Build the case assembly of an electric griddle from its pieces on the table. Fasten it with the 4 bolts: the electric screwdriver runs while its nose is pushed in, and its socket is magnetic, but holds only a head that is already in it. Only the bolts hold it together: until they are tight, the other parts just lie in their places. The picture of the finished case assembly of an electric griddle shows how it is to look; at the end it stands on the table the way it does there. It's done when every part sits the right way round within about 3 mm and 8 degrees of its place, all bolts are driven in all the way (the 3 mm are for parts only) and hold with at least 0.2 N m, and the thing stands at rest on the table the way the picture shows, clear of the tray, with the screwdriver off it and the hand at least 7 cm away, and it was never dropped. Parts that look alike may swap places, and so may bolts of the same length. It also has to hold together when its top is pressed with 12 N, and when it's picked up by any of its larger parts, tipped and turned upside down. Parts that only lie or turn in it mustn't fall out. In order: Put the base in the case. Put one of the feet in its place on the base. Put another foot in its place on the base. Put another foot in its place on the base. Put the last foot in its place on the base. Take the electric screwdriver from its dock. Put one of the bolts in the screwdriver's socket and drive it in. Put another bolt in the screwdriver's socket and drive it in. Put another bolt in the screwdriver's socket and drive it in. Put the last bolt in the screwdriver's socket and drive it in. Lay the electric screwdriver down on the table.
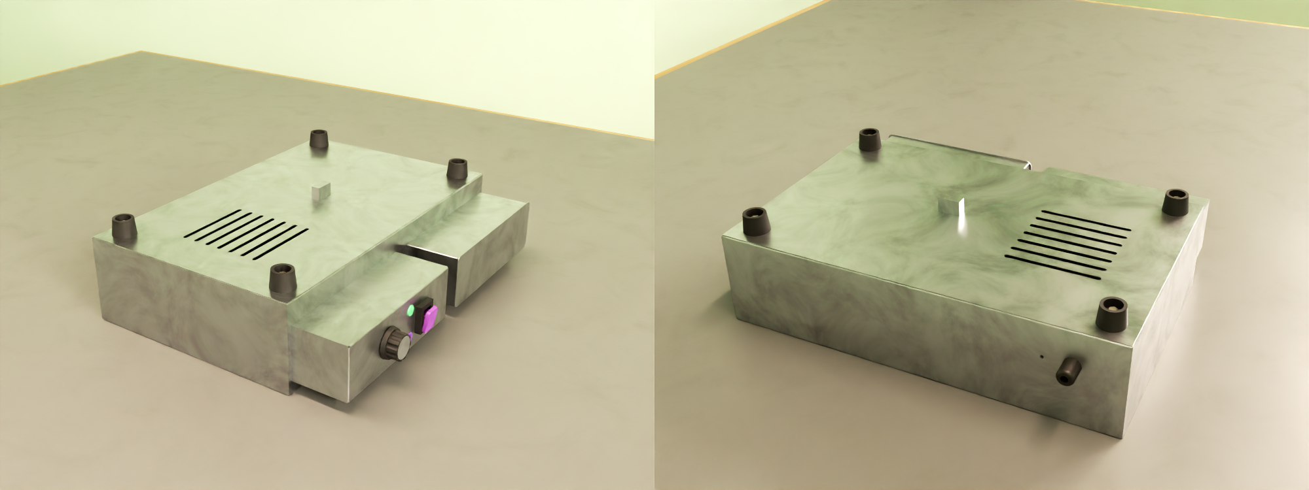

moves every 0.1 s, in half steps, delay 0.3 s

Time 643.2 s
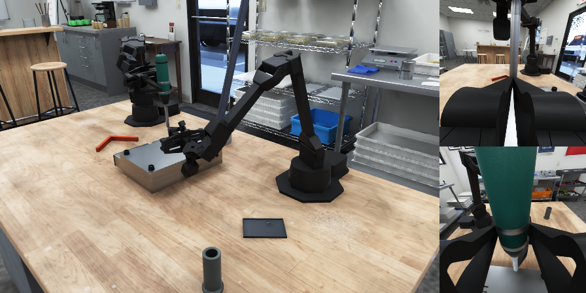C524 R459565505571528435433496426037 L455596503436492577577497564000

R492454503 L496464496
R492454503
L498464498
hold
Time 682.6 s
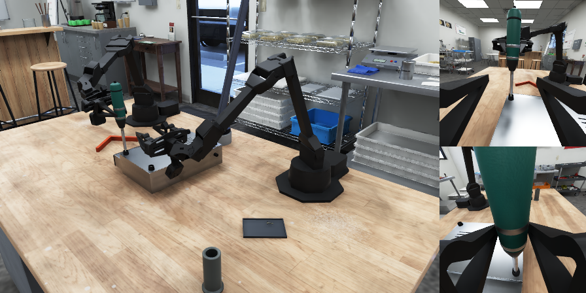C524 R418589514571530436434496425037 L439594492420488559559495580066

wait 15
R498452496
R500448498
R504444498
R506440498
R506438498
hold
R508436499
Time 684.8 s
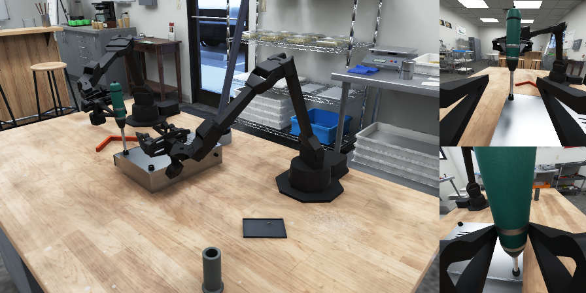C524 R417589514571531436434497425037 L439594492420488559559495580066

hold
hold
hold
hold
hold
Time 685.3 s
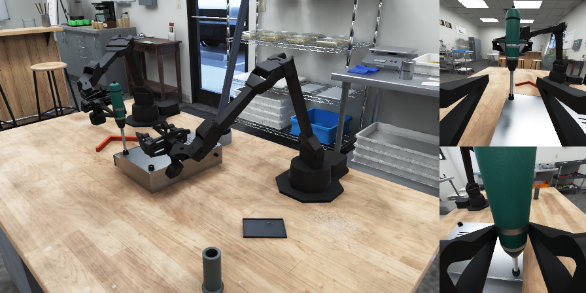C524 R417589513570531436434498425037 L439594492420488559559495580066

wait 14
R508440501
R508442503
R510444503
R510446505
hold
hold
hold
R510444505
hold
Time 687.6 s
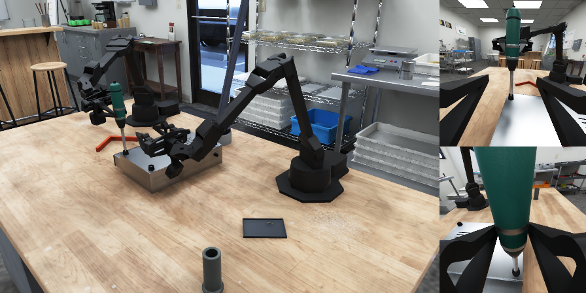C524 R418589513570531436434497425037 L439594492420488559559495580066

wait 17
R510440503
R510438503
R510436503
R510434501
hold
hold
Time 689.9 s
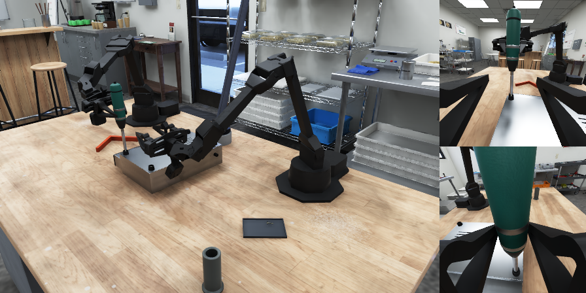C524 R418589513570531436434497425037 L439594492420488559559495580066

hold
hold
hold
hold
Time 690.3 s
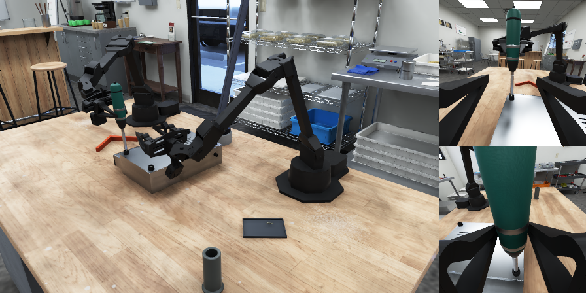C524 R418589514570531436434498425037 L439594492420488559559495580066

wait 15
R508436501
R508442503
R508448503
R506456504
R506464506
R506468506
R506466504
hold
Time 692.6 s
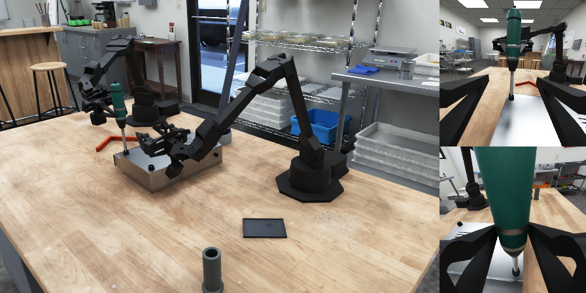C524 R418589514570531436434496425037 L439594492420488559559495580066

L500480500
hold
hold
hold
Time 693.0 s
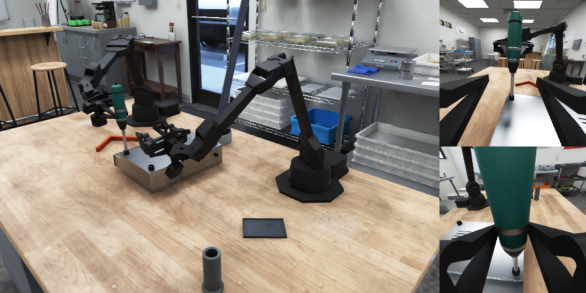C524 R418591514571530436434496425037 L439594492420488559559495580066

hold
hold
hold
hold
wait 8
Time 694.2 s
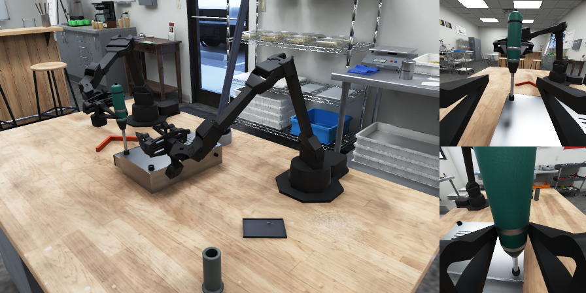C524 R418591514571530436434496425037 L439594492420488559559495580066

hold
hold
hold
hold
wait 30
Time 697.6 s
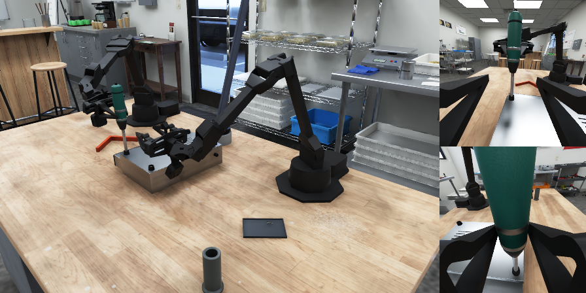C524 R418591514570530436434496425037 L439594492420488559559495580066

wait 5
L500474506498502506495
L499462516496508506500
L500450536490518503487
L506442563482530501500
L512444589470540496489
L521458606460548491500
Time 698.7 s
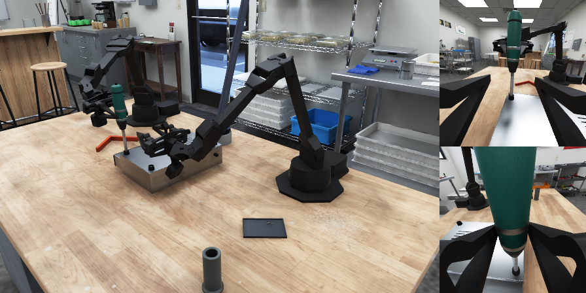C524 R418591514570530436434496425037 L439595493420489559560495580061

L523484610451552489494
L523514604441552486500
L520534587435550486495
L518544569429544487500
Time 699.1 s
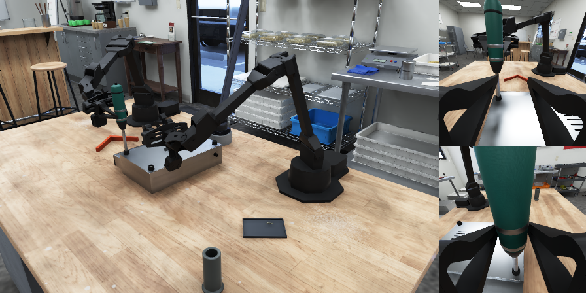C524 R418591514570530436434496425037 L440592503432501574574498568041

L513550547425540489496
L506546526420534493500
L497540510420526499491
L484532495420520505500
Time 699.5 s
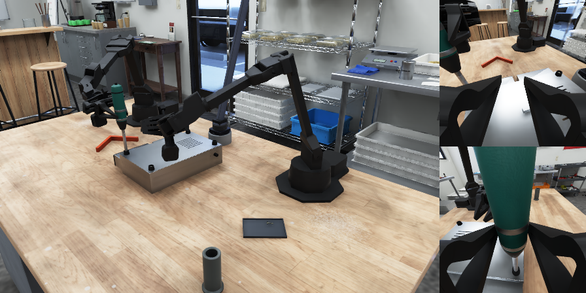C524 R418591514570530436434496425037 L444599518457534584590506544031

L473528486423514511490
L463526480431510516500
L463530480443506518491
L469536482457504515500
